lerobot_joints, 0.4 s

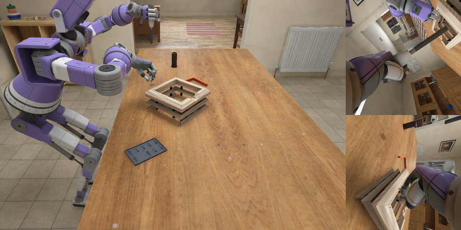R joints 123 33 -89 133 36 -85 24, 503 -26 142, 59 -37 -71, 49 87 -5, 0, tips 18 39 106, 19 52 108, 7 44 70, -10 41 62. L joints 109 84 -51 117 137 -24 -118, 551 227 399, 98 -21 -4, 21 97 -10, 0, tips 36 -66 102, 20 -37 69, 6 -36 69, -9 -32 64. Torso joints 295. Base. Camera 577 -1084 638, 2 83 -56, 100 -2 1
{"right_j1.pos": 122.7, "right_j2.pos": 33.0, "right_j3.pos": -89.1, "right_j4.pos": 132.7, "right_j5.pos": 35.6, "right_j6.pos": -85.5, "right_j7.pos": 24.3, "right_grip.pos": 0, "right_thumb_x.pos": 18.2, "right_thumb_y.pos": 39.1, "right_thumb_z.pos": 106.4, "right_index_x.pos": 19.1, "right_index_y.pos": 51.8, "right_index_z.pos": 107.8, "right_middle_x.pos": 6.8, "right_middle_y.pos": 43.8, "right_middle_z.pos": 69.9, "right_ring_x.pos": -10.0, "right_ring_y.pos": 40.6, "right_ring_z.pos": 62.2, "left_j1.pos": 109.1, "left_j2.pos": 83.7, "left_j3.pos": -51.5, "left_j4.pos": 117.4, "left_j5.pos": 136.7, "left_j6.pos": -23.8, "left_j7.pos": -118.0, "left_grip.pos": 0, "left_thumb_x.pos": 35.7, "left_thumb_y.pos": -65.6, "left_thumb_z.pos": 101.9, "left_index_x.pos": 19.9, "left_index_y.pos": -36.7, "left_index_z.pos": 69.3, "left_middle_x.pos": 5.7, "left_middle_y.pos": -35.7, "left_middle_z.pos": 68.6, "left_ring_x.pos": -8.7, "left_ring_y.pos": -31.9, "left_ring_z.pos": 64.4, "t1.pos": 295.4, "forward.pos": 0.0, "left.pos": 0.0, "turn_left.pos": 0.0}

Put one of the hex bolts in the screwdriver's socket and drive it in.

{"right_j1.pos": 119.8, "right_j2.pos": 35.8, "right_j3.pos": -94.8, "right_j4.pos": 135.0, "right_j5.pos": 24.0, "right_j6.pos": -63.7, "right_j7.pos": 8.9, "right_grip.pos": 0, "right_thumb_x.pos": 18.7, "right_thumb_y.pos": 40.0, "right_thumb_z.pos": 105.2, "right_index_x.pos": 19.2, "right_index_y.pos": 50.7, "right_index_z.pos": 106.8, "right_middle_x.pos": 6.8, "right_middle_y.pos": 43.9, "right_middle_z.pos": 70.2, "right_ring_x.pos": -10.0, "right_ring_y.pos": 40.5, "right_ring_z.pos": 62.2, "left_j1.pos": 111.5, "left_j2.pos": 69.9, "left_j3.pos": -51.6, "left_j4.pos": 108.5, "left_j5.pos": 143.5, "left_j6.pos": -33.7, "left_j7.pos": -125.3, "left_grip.pos": 0, "left_thumb_x.pos": 33.8, "left_thumb_y.pos": -72.2, "left_thumb_z.pos": 97.4, "left_index_x.pos": 20.7, "left_index_y.pos": -44.5, "left_index_z.pos": 58.1, "left_middle_x.pos": 5.9, "left_middle_y.pos": -45.7, "left_middle_z.pos": 56.7, "left_ring_x.pos": -9.4, "left_ring_y.pos": -42.8, "left_ring_z.pos": 50.4, "t1.pos": 295.3, "forward.pos": 0.0, "left.pos": 0.0, "turn_left.pos": 0.0}
